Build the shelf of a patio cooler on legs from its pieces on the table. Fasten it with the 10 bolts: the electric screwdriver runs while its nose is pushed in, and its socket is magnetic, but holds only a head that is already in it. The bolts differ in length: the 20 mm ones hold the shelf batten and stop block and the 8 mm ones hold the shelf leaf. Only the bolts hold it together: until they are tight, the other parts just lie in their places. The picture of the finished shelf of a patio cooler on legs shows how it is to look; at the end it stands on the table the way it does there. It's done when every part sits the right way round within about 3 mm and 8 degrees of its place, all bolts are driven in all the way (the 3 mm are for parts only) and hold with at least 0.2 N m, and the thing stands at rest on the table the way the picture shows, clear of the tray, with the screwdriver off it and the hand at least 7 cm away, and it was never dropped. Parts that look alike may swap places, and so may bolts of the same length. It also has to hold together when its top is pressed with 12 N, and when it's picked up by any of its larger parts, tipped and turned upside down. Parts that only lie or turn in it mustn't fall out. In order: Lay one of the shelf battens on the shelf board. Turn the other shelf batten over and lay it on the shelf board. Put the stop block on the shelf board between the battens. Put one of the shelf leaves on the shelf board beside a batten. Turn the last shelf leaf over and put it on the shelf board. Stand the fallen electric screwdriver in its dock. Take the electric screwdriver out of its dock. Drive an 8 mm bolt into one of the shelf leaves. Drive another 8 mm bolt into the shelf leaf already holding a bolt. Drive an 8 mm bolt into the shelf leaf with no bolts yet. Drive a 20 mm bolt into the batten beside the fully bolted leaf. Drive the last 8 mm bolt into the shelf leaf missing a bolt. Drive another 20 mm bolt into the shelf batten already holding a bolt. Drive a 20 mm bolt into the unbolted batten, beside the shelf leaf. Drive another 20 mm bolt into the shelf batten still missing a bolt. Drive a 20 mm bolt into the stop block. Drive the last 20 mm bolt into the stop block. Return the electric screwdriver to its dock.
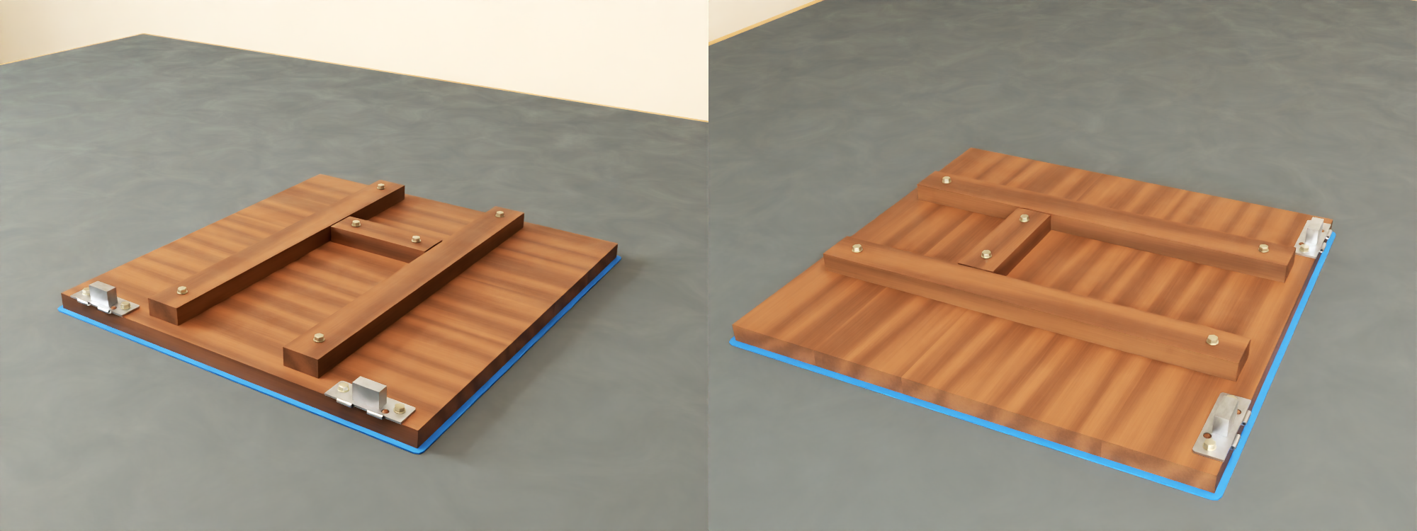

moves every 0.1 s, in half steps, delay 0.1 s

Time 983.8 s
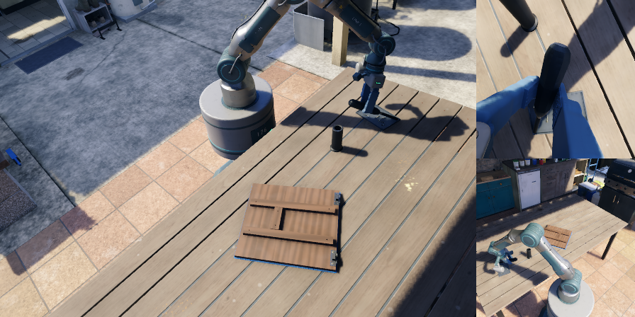C546 R591737523479594473491526596029e530619557

R496498495470482504500
R496498493470482504500
R496498493472484503500
R497498497482488502500
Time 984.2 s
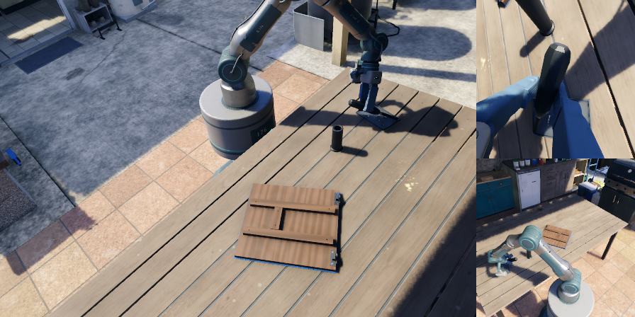C546 R590738521483585450479546586029e531618563

R497496499492496503500
hold
hold
hold
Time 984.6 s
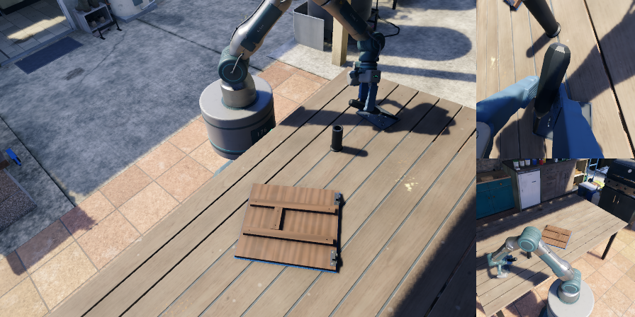C546 R590737521484582445476551583029e532619565

hold
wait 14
R496498501505502503500
R497498503517510501500
R497498505530516500500
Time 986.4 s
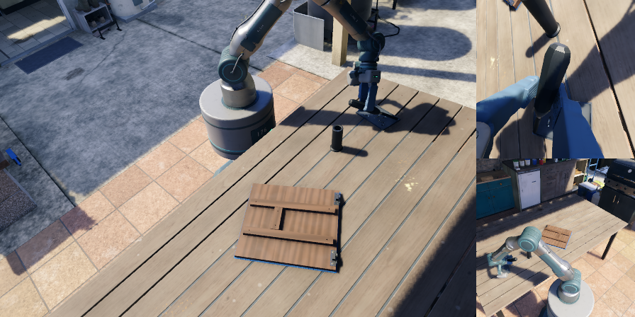C546 R590737521484583446476550583029e532619564

R500498506534520499500
R500498506534520499500
R500496506532520500500
R500496506532518500500
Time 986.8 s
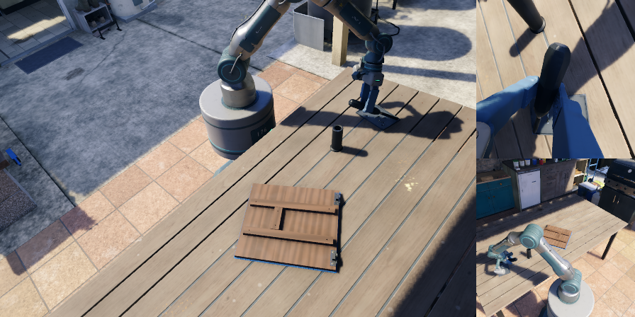C546 R591737523479593469489530595029e531619559

R500496506532520500500
R500496506534520499500
R499494504534520499500
R499494504532518500500
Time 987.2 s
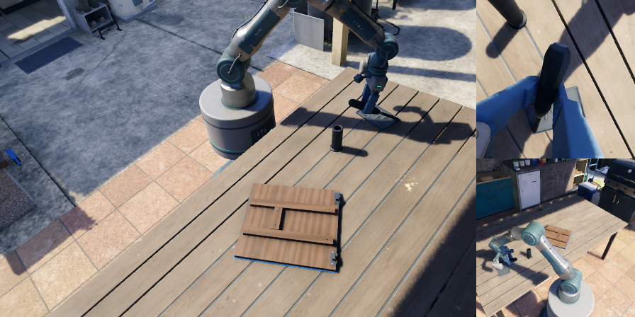C546 R591737524478597495502506600029e530620552

R499494504532518502500
R499492504532520502500
R499492504534520501500
R501492504534520501500
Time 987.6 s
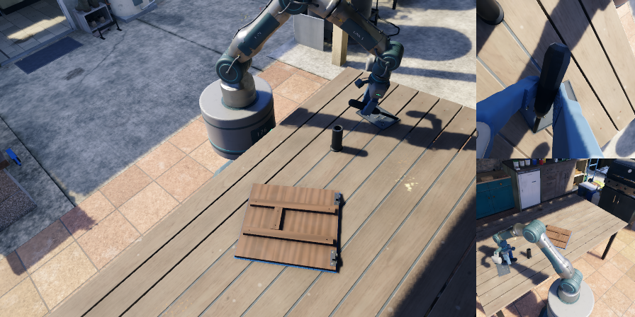C546 R592736525481596521515482597029e531622544

R501494504534520499500
R501494502532520500500
R501492502532520502500
R501494502526516502500
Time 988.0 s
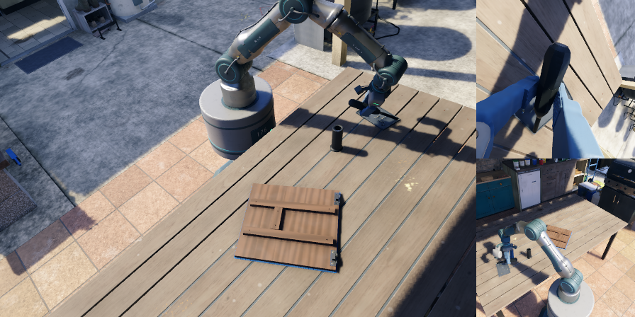C546 R593735526487588546528459587029e531626536

R498496501513508502500
R498498501
R499498503499502503500
hold
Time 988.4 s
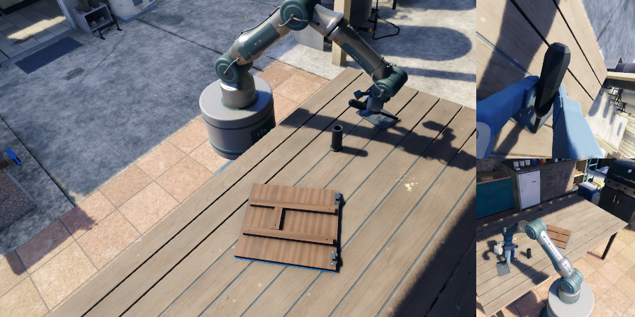C546 R593734526491582557533449579029e531629532

hold
R497498499
hold
hold
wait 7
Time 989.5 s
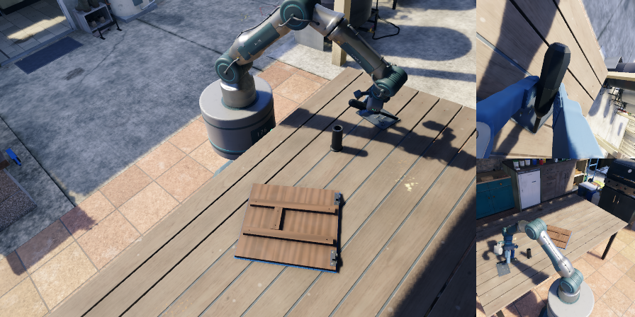C546 R593734526491582557534449579029e531629532

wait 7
R498500501
R494506500497498497500
R490512501492498490500
R490516501491496486500
R490514501492496488500
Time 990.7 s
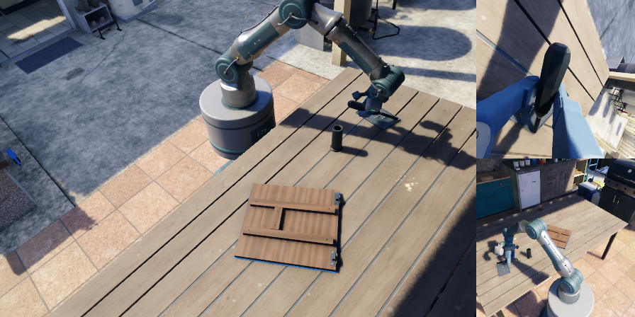C546 R592735526494583555531449580029e530627532

R487506500494498494500
R485496501
R487488500498500501500
R489482499
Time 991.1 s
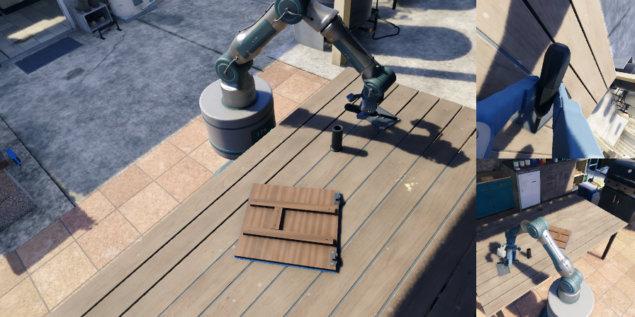C546 R590738526498586551526451583029e527624534

R490474497496498501500
R492470494496494506500
R495470491489490510500
R497474486484488516500
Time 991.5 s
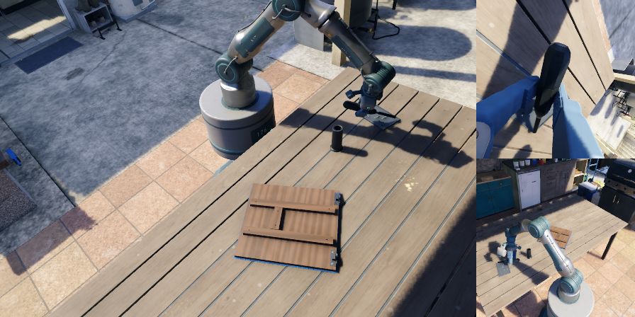C546 R588734525496587549526453585029e525622535

R501474483481484519500
R501476478479482520500
R501474478479480520500
R499472479480478522500
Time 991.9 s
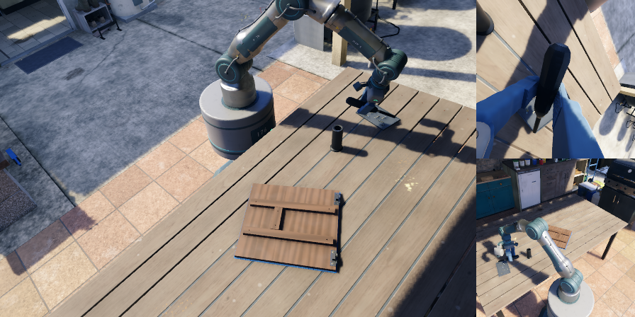C546 R589729522480591537521468592029e529623538

R499474479480478522500
R502476480479478520500
R502476480479478520500
R502474482481476519500
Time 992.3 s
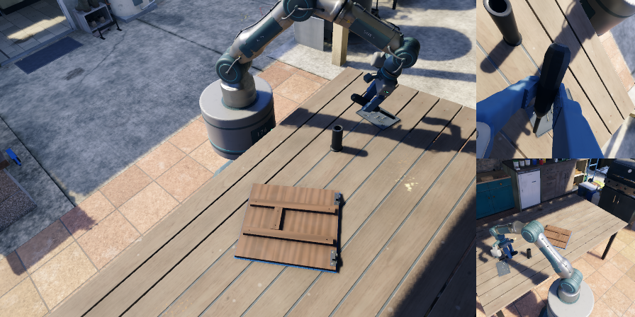C546 R589724517462590519510484598029e534627542

R502478482483478518500
R501482485486480515500
R501486489489486512500
R500490494492490507500
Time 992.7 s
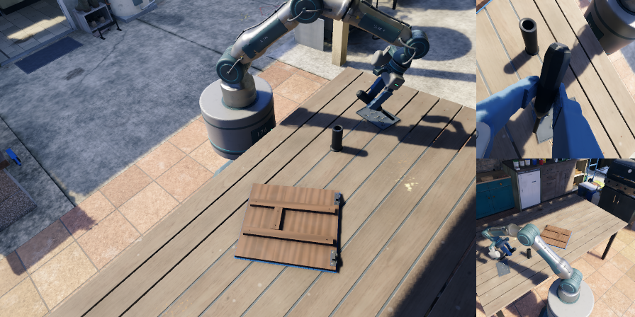C546 R590721514448586501496496600029e540631545

R501492496495494504500
hold
hold
hold
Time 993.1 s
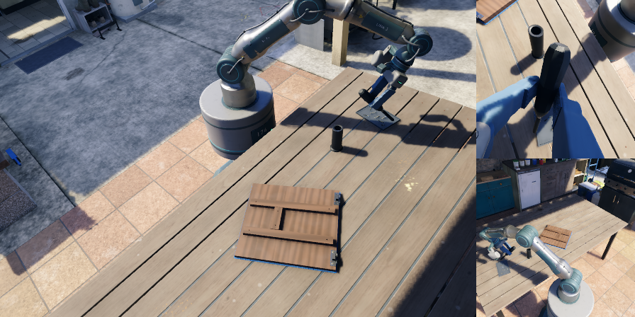C546 R591720513445584495491500600029e541632546

hold
hold
hold
hold
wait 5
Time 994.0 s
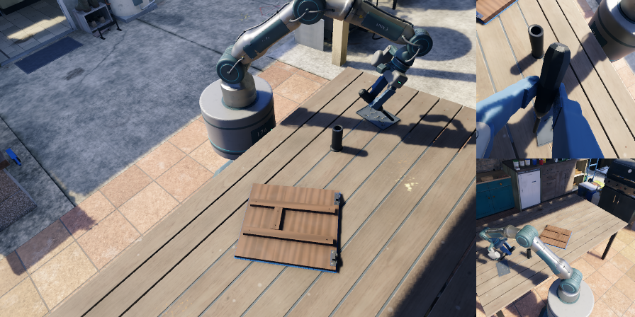C546 R591720513445584495491500600029e541632546

hold
hold
hold
hold
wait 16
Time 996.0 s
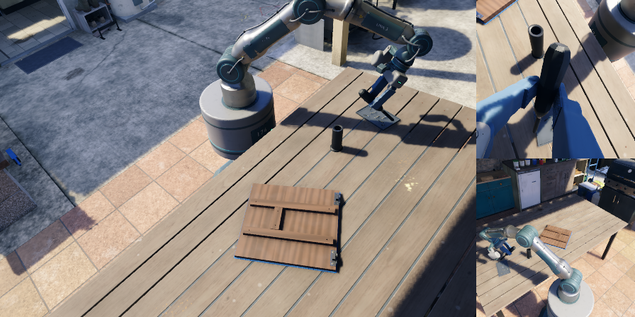C546 R591720513445584495491500600029e541632546

hold
hold
hold
hold
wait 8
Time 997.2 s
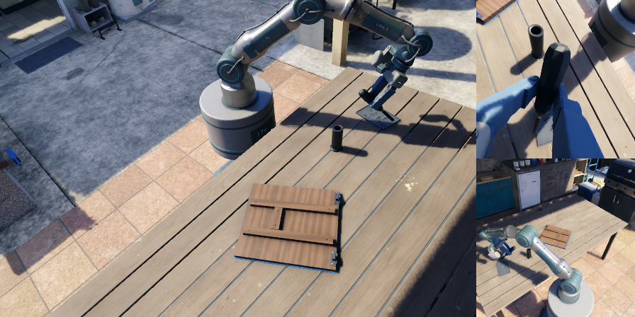C546 R591720513445584495491500600029e541632546

hold
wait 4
R491480492
R485462482
R471454457500496506500
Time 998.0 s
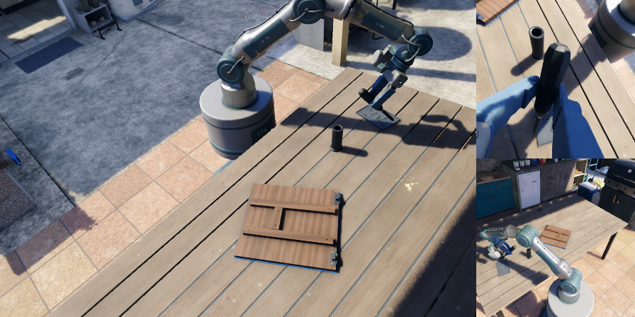C546 R590718512445584495491500600029e541632546

R457458436498492513500
R447470419496492520500
R443474412495490523500
R441478406495488523500
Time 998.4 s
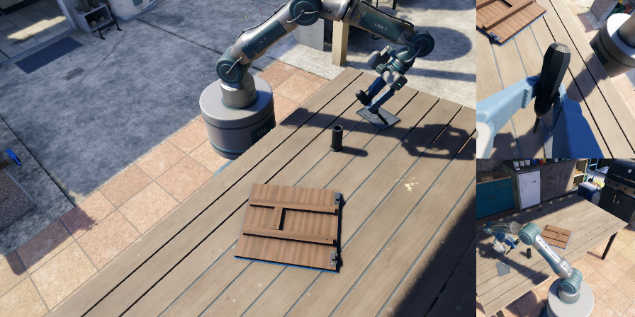C546 R581711498438578491486500599029e538631541

R441478406494488521500
R443480405494488521500
R443482405495488523500
R444484405493488523500
